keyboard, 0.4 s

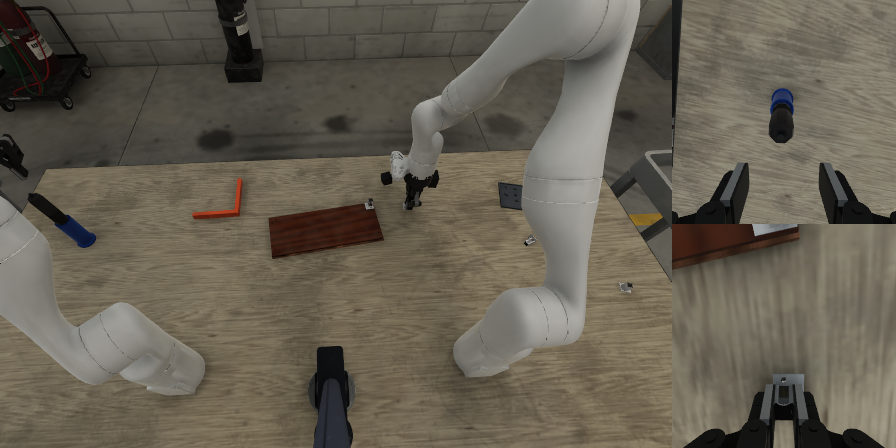R 216 780 589, 0 100 0, 3 0 100, 12. L -698 527 471, 0 100 0, 96 0 27, 51. Camera 813, 0 84 55, 100 0 0

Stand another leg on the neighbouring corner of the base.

R> a4 r31 s4 x12
